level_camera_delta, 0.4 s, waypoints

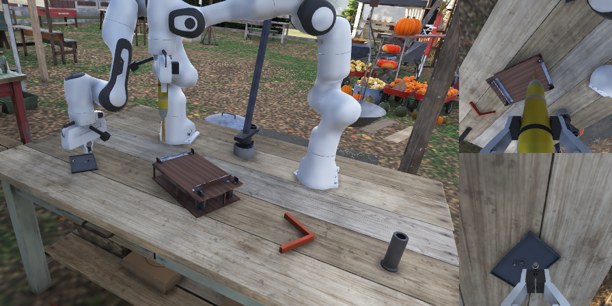R -510 557 1109, 5 100 -4, -33 -2 -94, 2. L -205 276 1060, 1 100 -1, -28 1 96, 34. Camera 648, 3 43 90, 100 -8 0

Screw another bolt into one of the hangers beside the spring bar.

R593469473491507477498 L569475444501503500466
